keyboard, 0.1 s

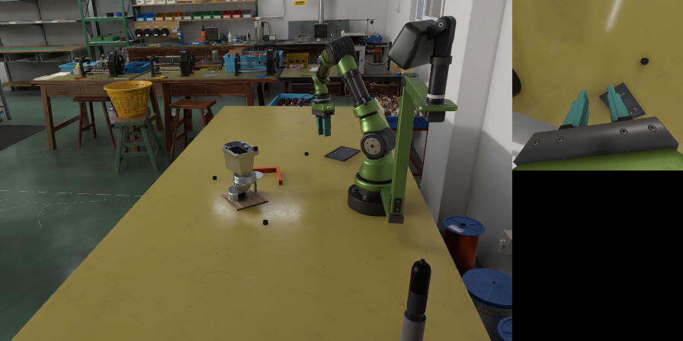R 255 515 1575, 7 99 -11, -37 13 92, 36. Camera 648, -1 39 92, 100 4 0

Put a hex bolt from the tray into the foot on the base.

> d5 f6 w9 i1 e6 j1
